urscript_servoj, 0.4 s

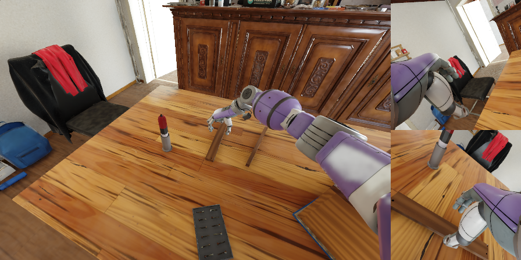R joints 80 44 -50 50 94 -60 -57, 617 -344 65, 0 0 -100, 71 71 0, 61, tips 15 9 124, 24 85 125, 6 85 126, -10 40 66. L joints 32 55 15 121 50 -57 21, 539 352 302, 52 -13 -85, -85 0 -52, 66, tips 15 -6 125, 24 -88 125, 6 -88 125, -10 -40 66. Torso joints 428. Base. Head -23 42. Camera 164 -32 556, 68 -29 -67, -39 -92 0
servoj([1.4011, 0.7747, -0.8759, 0.8718, 1.6335, -1.0486, -0.9931]) # right
rq_move(94) # right
set_thumb([0.015, 0.009, 0.124]) # right
set_index([0.024, 0.085, 0.125]) # right
set_middle([0.006, 0.085, 0.126]) # right
set_ring([-0.010, 0.040, 0.066]) # right
servoj([0.5604, 0.9544, 0.2588, 2.1124, 0.8699, -0.9995, 0.3682]) # left
rq_move(79) # left
set_thumb([0.015, -0.006, 0.125]) # left
set_index([0.024, -0.088, 0.125]) # left
set_middle([0.006, -0.088, 0.125]) # left
set_ring([-0.010, -0.040, 0.066]) # left
set_torso([0.428])
set_base([0.000, 0.000, 0.0000])
set_head([-0.3978, 0.7374])

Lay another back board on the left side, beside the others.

servoj([1.3976, 0.7677, -0.8742, 0.8591, 1.6341, -1.0447, -1.0038]) # right
rq_move(93) # right
set_ring([-0.010, 0.040, 0.067]) # right
servoj([0.5629, 0.9545, 0.2558, 2.1134, 0.8666, -1.0004, 0.3693]) # left
set_base([0.000, 0.000, 0.0001])
